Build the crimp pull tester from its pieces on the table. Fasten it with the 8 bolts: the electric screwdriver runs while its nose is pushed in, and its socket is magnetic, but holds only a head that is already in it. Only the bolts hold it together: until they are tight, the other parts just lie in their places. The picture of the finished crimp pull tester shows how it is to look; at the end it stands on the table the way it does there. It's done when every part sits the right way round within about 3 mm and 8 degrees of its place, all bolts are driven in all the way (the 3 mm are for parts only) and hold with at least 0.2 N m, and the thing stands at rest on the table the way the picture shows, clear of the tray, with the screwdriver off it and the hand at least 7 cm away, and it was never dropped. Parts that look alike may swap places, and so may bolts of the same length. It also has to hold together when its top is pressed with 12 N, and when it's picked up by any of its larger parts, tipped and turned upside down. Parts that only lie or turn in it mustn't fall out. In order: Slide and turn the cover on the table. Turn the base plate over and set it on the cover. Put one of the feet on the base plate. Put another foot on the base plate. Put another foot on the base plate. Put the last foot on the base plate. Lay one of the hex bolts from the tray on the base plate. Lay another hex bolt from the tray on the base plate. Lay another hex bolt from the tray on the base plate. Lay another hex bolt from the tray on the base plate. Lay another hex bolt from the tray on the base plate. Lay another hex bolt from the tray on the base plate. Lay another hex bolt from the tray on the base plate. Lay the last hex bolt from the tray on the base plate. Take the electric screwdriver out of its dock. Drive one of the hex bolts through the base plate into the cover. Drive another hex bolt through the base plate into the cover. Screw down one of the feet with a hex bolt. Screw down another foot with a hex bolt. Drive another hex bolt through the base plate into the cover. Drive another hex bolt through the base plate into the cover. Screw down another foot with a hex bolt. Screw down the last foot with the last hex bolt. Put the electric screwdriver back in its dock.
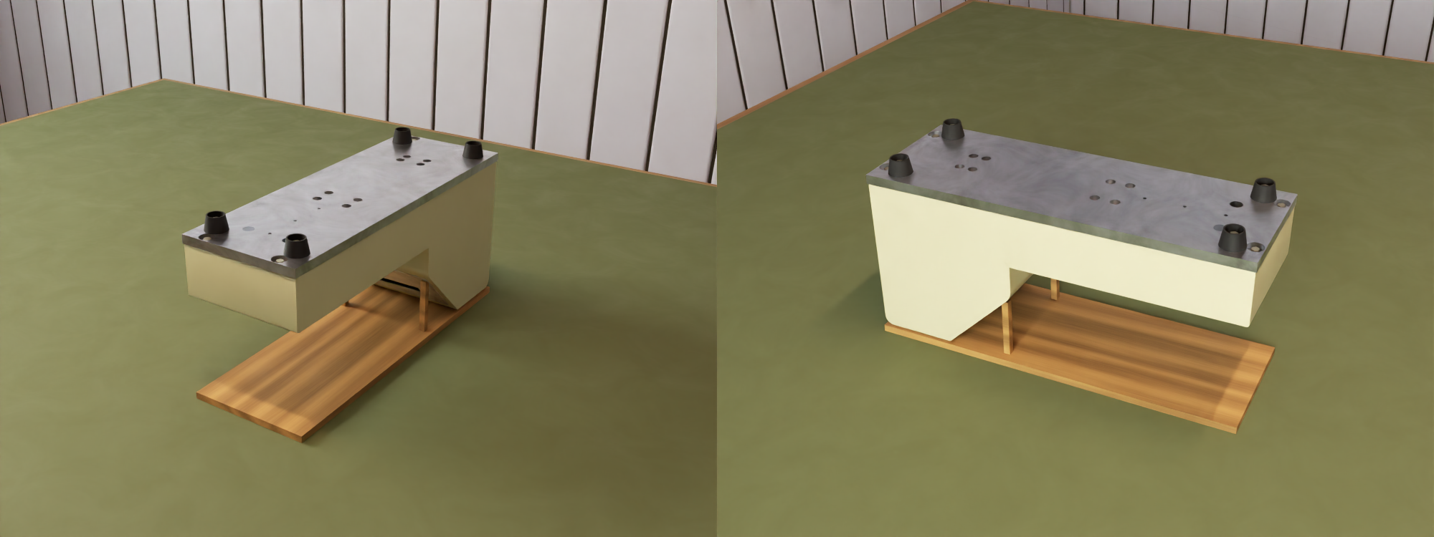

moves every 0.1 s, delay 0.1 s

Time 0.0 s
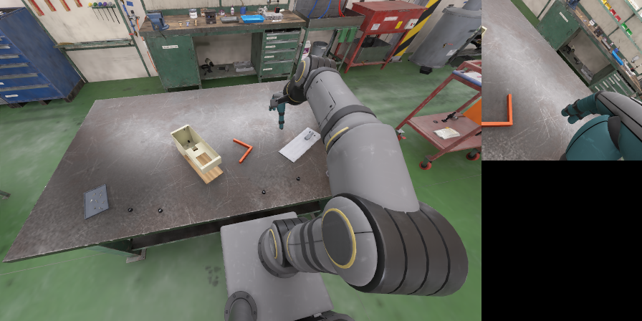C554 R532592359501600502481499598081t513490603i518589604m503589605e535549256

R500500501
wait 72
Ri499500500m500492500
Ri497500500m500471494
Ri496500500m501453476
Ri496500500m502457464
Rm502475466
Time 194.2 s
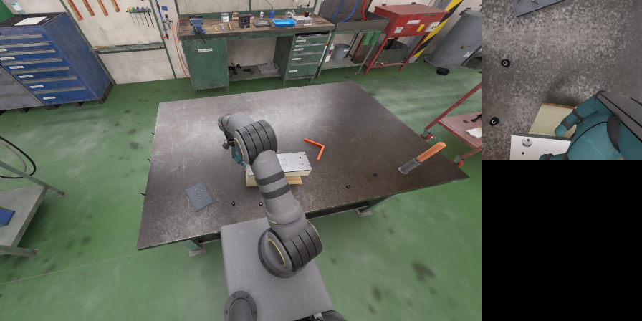C553 R507654362570551450458586529015t513520605i513559605m505536562e508569317

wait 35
R503500500
R505500500
R507500501
R508500501
hold
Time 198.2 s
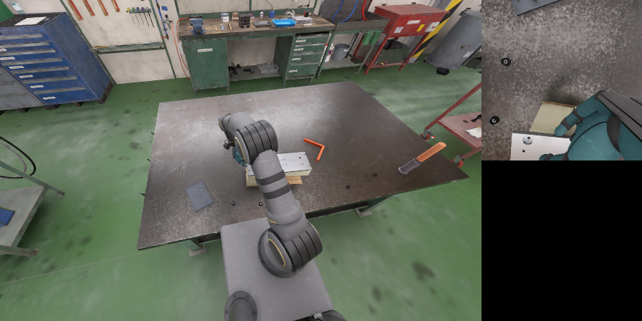C553 R508655362570551450458586529015t513520605i513559605m505536562e509569317

R506499500
hold
R503499500
hold
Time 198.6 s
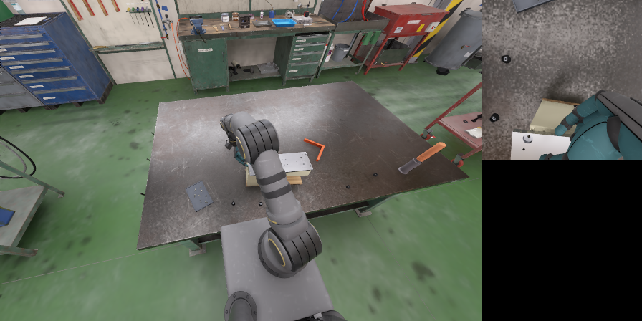C553 R509654362570551450458586530016t513520605i513559605m505536562e509569317

Ri499499500
hold
hold
Ri499498500
hold
hold
Ri500498499
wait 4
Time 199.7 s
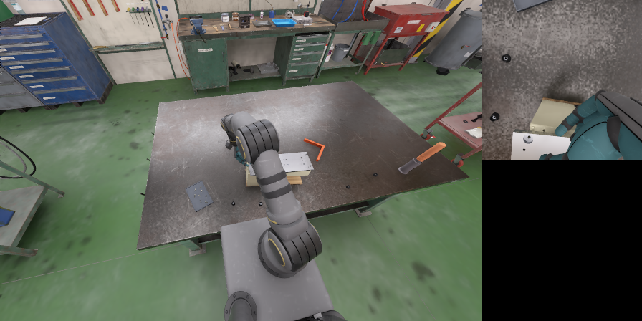C553 R509654362570551450458586529015t513520605i513558605m505536562e510569317

hold
hold
Ri501498500
hold
hold
hold
hold
hold
Ri499499500
Ri499500500
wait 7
Ri499501500
hold
hold
hold
hold
R498499500
R494498500
R491493500i501500500
R490488499
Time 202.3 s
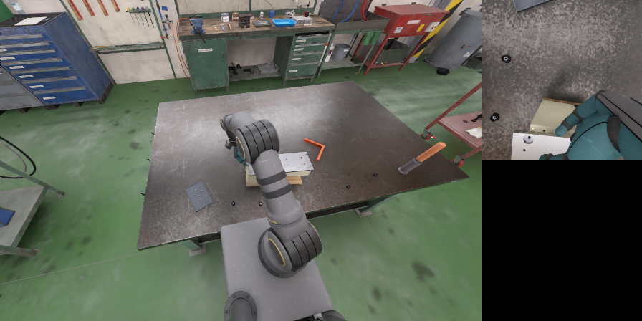C553 R508654362570551450458586529015t513520605i512559605m505536562e509569316

R492488500
R496492500
hold
hold
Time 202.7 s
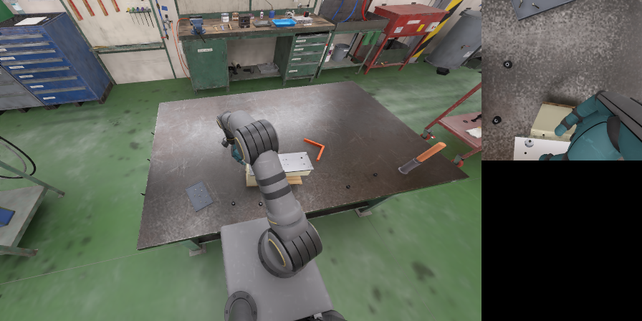C553 R506651362570551450458586530015t513520605i513559605m505536562e509568316

R501499500
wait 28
R502499500
R511496501500506500500
R521492503500512500500
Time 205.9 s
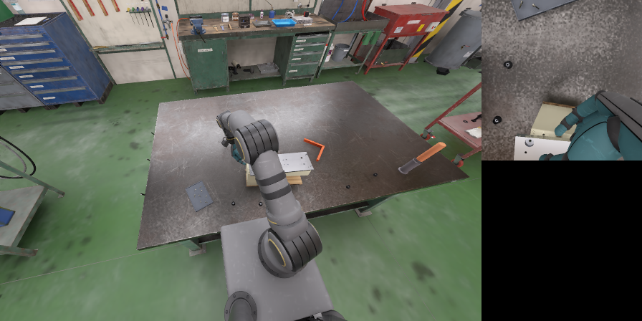C553 R506651362570551450458586529015t513520605i513559605m505536562e509568316

R531489505500518500500
R537488506500521500500
R539488506500523500500
R540489506500524500500
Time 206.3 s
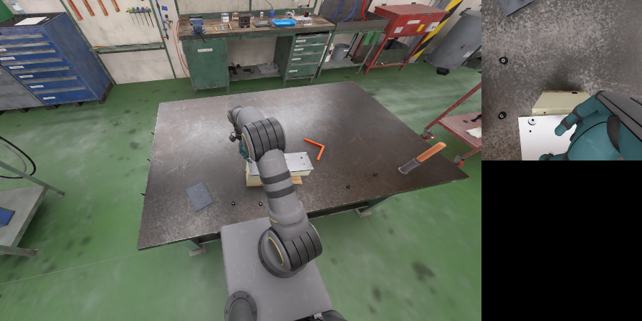C553 R515648363559551438465586537015t513520605i513559605m505536562e513567316

R540491506500524500500
R541493505500524500500
R542496504500524500500
R543497504500524500500
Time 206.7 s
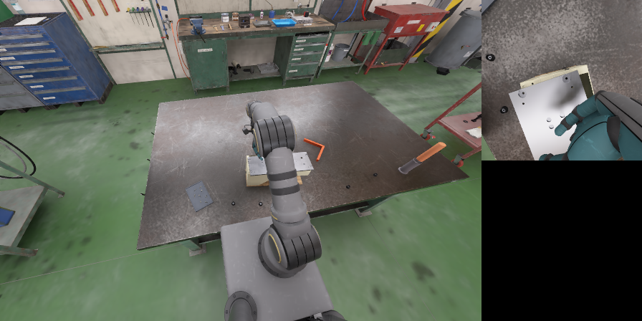C553 R527645364540551424476586545015t513520605i513559605m505536562e519566318

R543498504500524500500
R542498504500524500500
R541498504500524500500
R541499503500524500500
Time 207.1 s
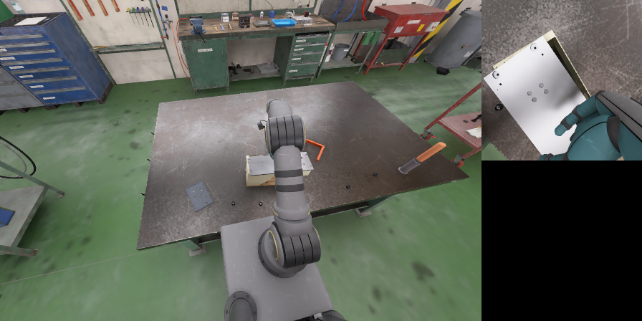C553 R542644365515551415491586550015t513520605i513559605m505536562e528568321

R540499504500524500500
R541500504500524500500
R541501504500524500500
R541502503500524500500
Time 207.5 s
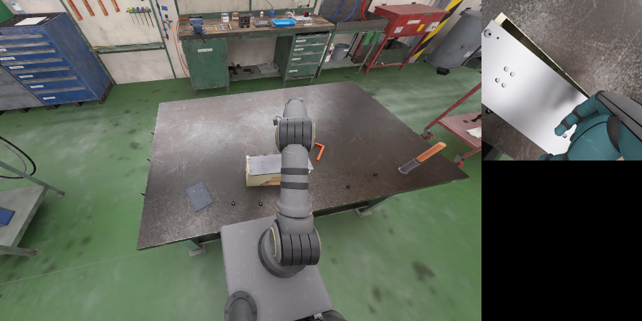C553 R554644366492551414505586551015t513520605i513559605m505536562e535572324

R541502502500524500500
R541502502500524500500
R541503502500524500500
R542504502500524500500
